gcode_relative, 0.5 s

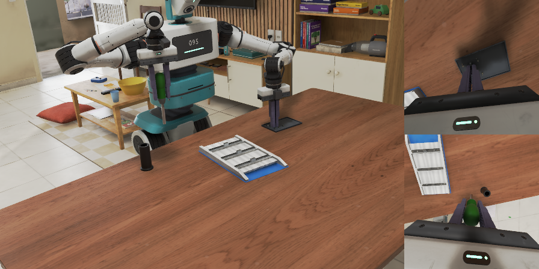R 314 -290 265, 0 -1 -100, -36 -93 1, 35. L 375 224 15, 1 1 -100, 35 94 1, 4. Base. Camera 1553 -1097 722, -73 57 -39, 64 76 -7

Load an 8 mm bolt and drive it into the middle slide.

T1 G91 G1 X39.5 Y106.3 Z-0.6 A0.1 B-0.1 C11.6 S0.0
T2 G91 G1 X-5.1 Y2.3 Z-1.5 A0.0 B0.0 C0.0 S6.9
